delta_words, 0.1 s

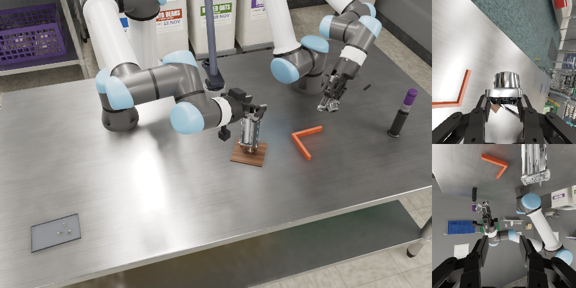R 104 693 829, 64 39 66, -71 0 70, 48. L 367 802 966, -46 70 -54, -53 -71 -47, 39. Camera 1043, 0 72 70, 100 1 0

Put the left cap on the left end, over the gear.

R right 0 L left 37 up 11 near 19 tipnear 11 cw 10 tipright 6 close 9
